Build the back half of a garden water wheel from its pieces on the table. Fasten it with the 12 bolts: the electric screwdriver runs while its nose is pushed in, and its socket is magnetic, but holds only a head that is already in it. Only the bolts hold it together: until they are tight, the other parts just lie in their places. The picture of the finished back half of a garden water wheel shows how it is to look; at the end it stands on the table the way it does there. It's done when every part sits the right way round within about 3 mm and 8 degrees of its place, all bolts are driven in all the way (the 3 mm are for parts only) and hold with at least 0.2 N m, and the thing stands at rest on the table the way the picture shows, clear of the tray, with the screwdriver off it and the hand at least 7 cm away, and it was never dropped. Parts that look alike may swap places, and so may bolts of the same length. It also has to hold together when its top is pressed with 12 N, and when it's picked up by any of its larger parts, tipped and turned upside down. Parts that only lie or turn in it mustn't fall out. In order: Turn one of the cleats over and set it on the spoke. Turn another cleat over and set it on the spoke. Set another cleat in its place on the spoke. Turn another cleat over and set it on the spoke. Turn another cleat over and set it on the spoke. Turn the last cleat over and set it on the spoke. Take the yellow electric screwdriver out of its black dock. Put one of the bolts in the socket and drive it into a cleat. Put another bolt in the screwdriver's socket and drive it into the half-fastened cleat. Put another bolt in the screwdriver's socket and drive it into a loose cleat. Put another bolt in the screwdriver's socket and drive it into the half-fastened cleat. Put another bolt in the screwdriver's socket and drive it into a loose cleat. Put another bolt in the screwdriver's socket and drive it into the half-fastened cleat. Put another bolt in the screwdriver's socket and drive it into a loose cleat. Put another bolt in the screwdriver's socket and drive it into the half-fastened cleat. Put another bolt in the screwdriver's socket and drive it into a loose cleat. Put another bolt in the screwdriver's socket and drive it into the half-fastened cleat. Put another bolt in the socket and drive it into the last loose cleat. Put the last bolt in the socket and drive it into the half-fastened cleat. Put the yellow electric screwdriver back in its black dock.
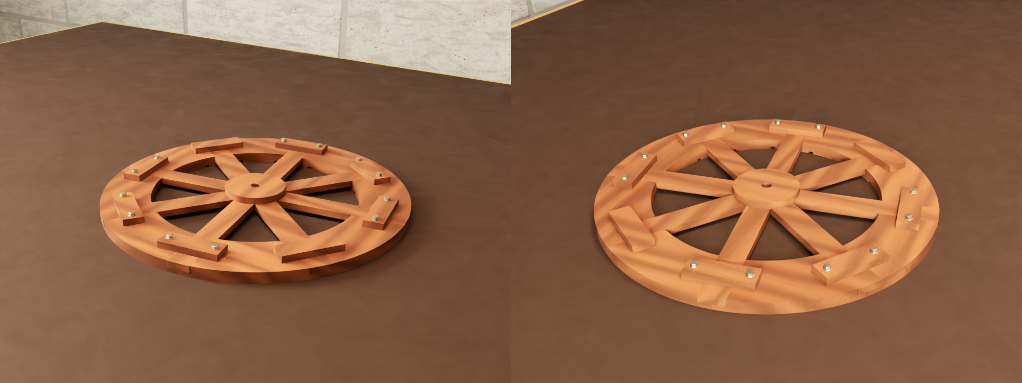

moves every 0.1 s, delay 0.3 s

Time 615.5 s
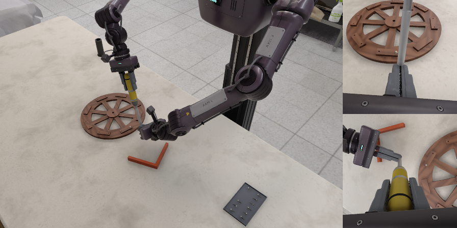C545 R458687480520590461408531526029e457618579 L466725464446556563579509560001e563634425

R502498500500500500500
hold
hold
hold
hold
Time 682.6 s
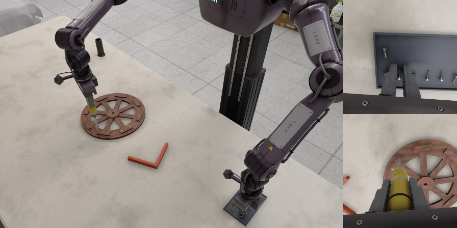C545 R417696468500600500448500586029e448605532 L563743376500600500571500570009e605617403

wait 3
R501499504499500500500
R501497507497500500500
R501496507497500500500
R501497505498500500500
R501499502
R501499500501500500500
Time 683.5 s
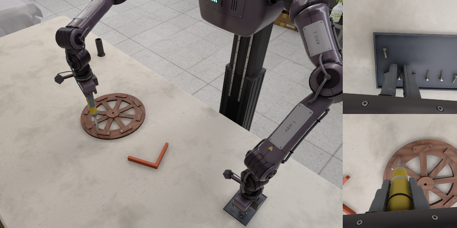C545 R417696470500600498448502586029e446605537 L562743376500600500571500570009e605617403

R501499498
R500500498501500500500
R500501498502500500500
R501501499502500500500
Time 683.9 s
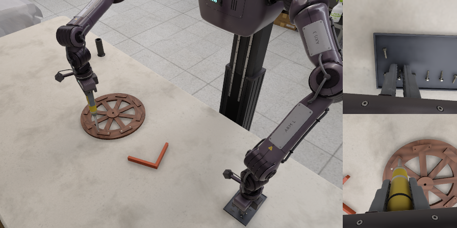C545 R417696470500600498448502586029e447605536 L562743376500600499571500570009e605617403

R501502500
hold
hold
hold
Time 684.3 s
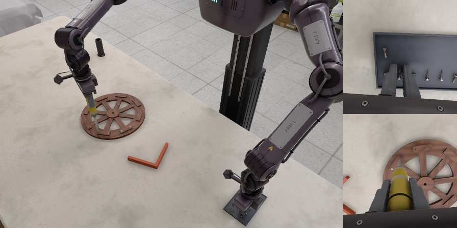C545 R417696469500600501448499586029e448605532 L563743376500600500571500570009e605617403

hold
hold
hold
hold
hold
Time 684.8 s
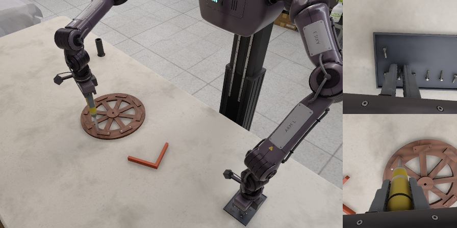C545 R417696469500600501448500586029e448605532 L563743376500600500571500570009e605617403

hold
hold
L501499502500500500491
R501499501
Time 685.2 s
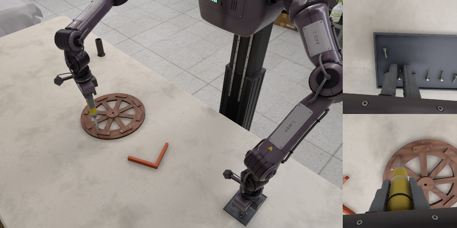C545 R417697469501600500448500586029e448605532 L562743375500600500571500570009e605617403

R500502501
R500504502
R501505502
R501505502
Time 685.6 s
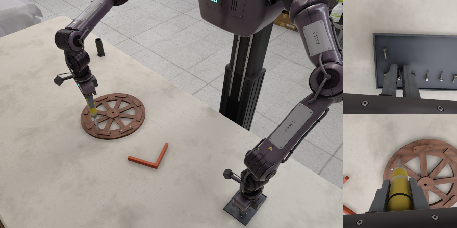C545 R417698469501600501448500586029e448606531 L563743376500600500571500570002e605617403

R501506502
R500505502
R500505502
hold
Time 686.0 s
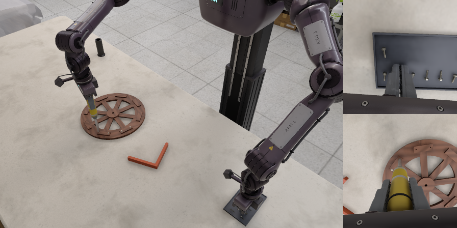C545 R417699469501600501448500586029e448606531 L563743376500600500571500570001e605617403

hold
hold
hold
L500498501
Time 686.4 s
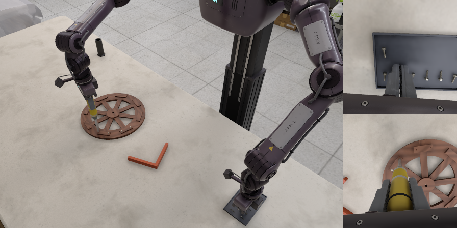C545 R417699469501600501448500586029e448606530 L563743376500600500571500570001e605617403

L500495500
L500490500
L500486501
R501505503 L499486502
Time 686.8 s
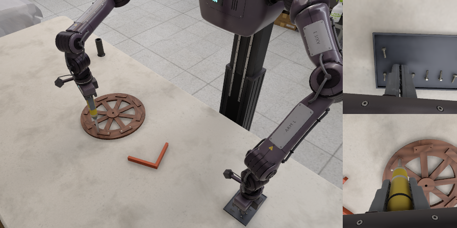C545 R417699469501600501448500586029e448606530 L563742376500600500571500570001e605617403

L499489502
L500494501
hold
hold
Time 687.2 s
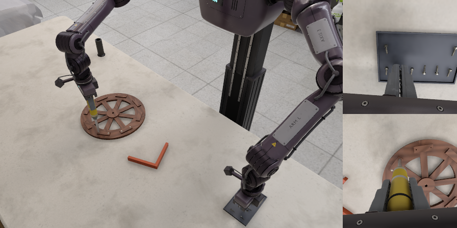C545 R417699469500600501448500586029e448607531 L563737376500600500571500570001e608614402

R500504502
hold
hold
R501505502
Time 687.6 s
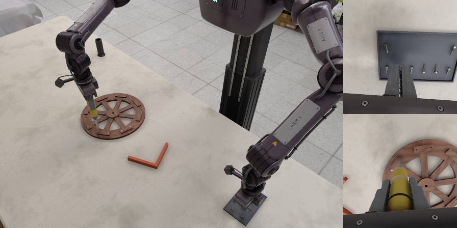C545 R417699469501600501448500586029e448607531 L563737376500600500571500570001e609613402

hold
hold
R500504503
hold
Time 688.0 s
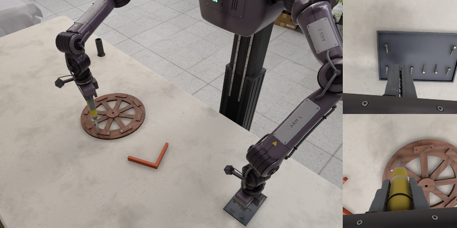C545 R417700469500600501448500586029e449607530 L563737376500600500571500570001e609613402

hold
R501504502
hold
hold
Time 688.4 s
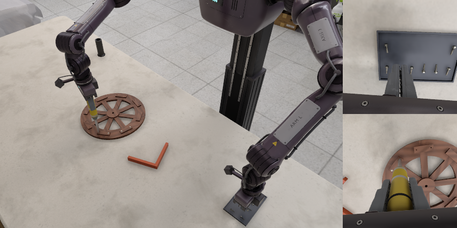C545 R417700469501600501448500586029e448607530 L563737376500600500571500570001e609613402

R501505502
hold
hold
hold
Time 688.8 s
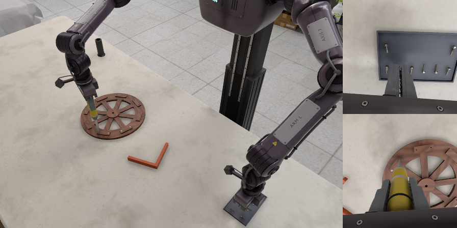C545 R417700469500600501448500586029e449607530 L563737376500600500571500570001e609613402

hold
hold
R500503502
hold
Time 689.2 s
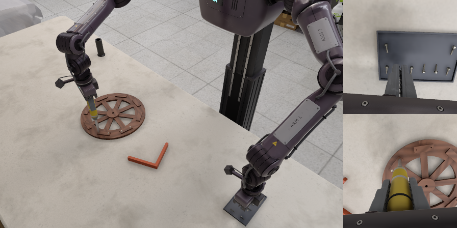C545 R417700469500600501448499586029e449607530 L563737376500600500571500570001e609613402

R501504502
hold
hold
hold
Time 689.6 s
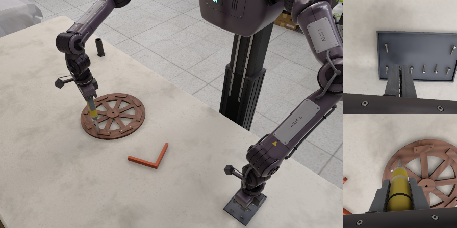C545 R417700469501600501448500586029e449607530 L563737376500600500571500570001e609613402

R500504502
hold
hold
hold
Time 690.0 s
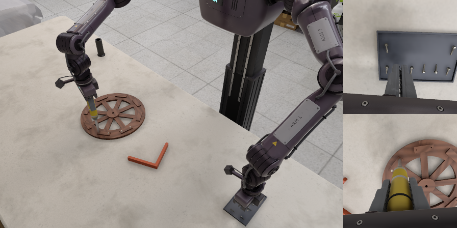C545 R417700469501600501447500585029e449607530 L563737376500600500571500570001e609613402

hold
hold
hold
hold
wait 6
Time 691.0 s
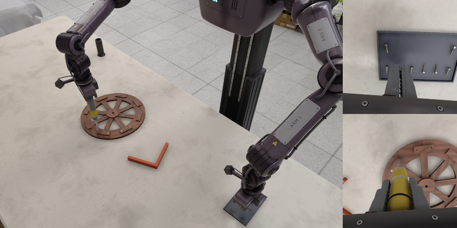C545 R417700469501600501448500586029e449607530 L563737376500600500571500570001e609613402

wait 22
R498502506497500499500 L497498504500502501500
R495498512494500497500e494497517 L493497508501507502500
R492499517490500495500 L485493515502515504500
R490502520488500494500 L474489523503524507500e495493496
R490504521487500493500 L467487530504531509500
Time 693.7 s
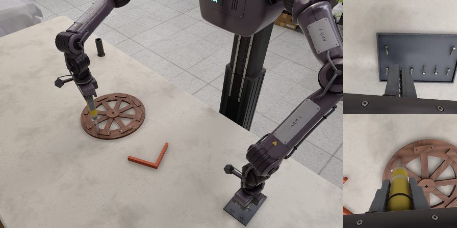C545 R416700470503600496448505585029e447606534 L561737377499600500575501567001e609613402

R490505521488500493500 L465487535505535510500
R490506520488500493500 L464488537504537511500
R491507518488500493500 L463489538503538512500
R493501514491500495500 L460490538502537513500
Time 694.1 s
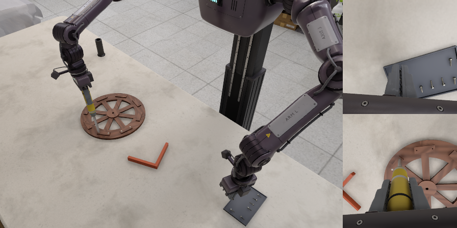C545 R411701478515596476450528582029e446608548 L548731389488599509595509528001e607610400

R497492508495500498500 L461492536501536515500
R503488504498499499500 L461492535500537517500e477500499
R511489502499499500500 L462492535499537518500
R519488500499498501500 L461492535498536519500
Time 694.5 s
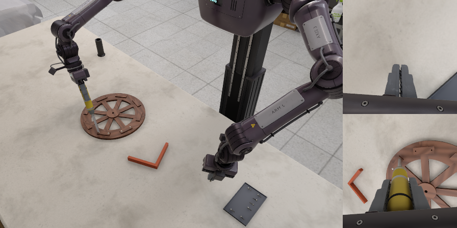C545 R407702484523590463453544577029e446609552 L532728404480596521595525480001e603610400

R528486501498496502500 L462493536497534520500
R535482501498495502500 L461495537496533522500
R539480500498495502500 L460497537495533523500
R540479499498495503500 L462498537493532524500
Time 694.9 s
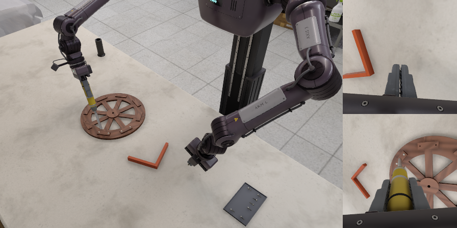C545 R414697484523590462450545574029e447608562 L513725421468588535554547430001e591611400

R540481498498494503500 L463498536493531525500
R541482499499494503500 L464499536492531525500
R542483499499494503500 L464500536491529527500
R541484499498494503500 L464501537490527528500
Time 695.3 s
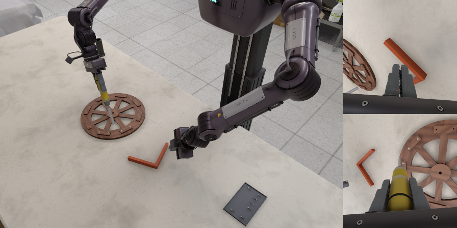C545 R431689484522590461442544569029e449604575 L495724437458578546496549413001e579615404

R538485499498494503500e502493508 L464501536489526529500
R533488498499495502500 L465502534490524528500
R526493497499497502500 L469503531491521526500
R520500497499498501500 L477502524492517520500
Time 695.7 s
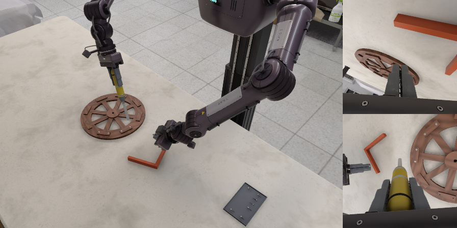C545 R448682484520590462434541562029e451601581 L478724453449566555443522421001e566621412

R512504497 L486501515495511513500
R507505497 L493500507498505507500
R504504498 L499500503
R503501499
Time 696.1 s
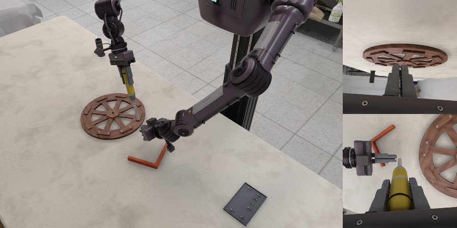C545 R456682483520590461431541560029e451601582 L467725463446558561423495437001e558626421

L502499500500500500500
L502498500
L501499500
L501499500
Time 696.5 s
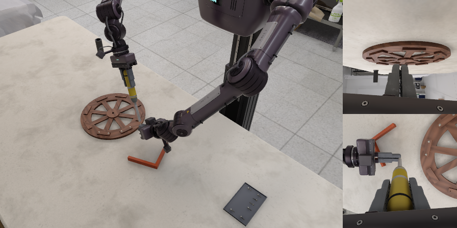C545 R457684482520590461431541560029e451602581 L466726464446556562421491439001e557627423

R501499500
hold
hold
hold
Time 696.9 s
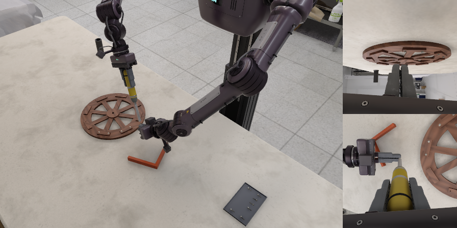C545 R457684482520590461431541560029e451602581 L466726465446556562421491439001e557627423

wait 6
R502500500
R502502500
R503503500
R502502500499498501500
R502501499497489505500
R502500499495479509500
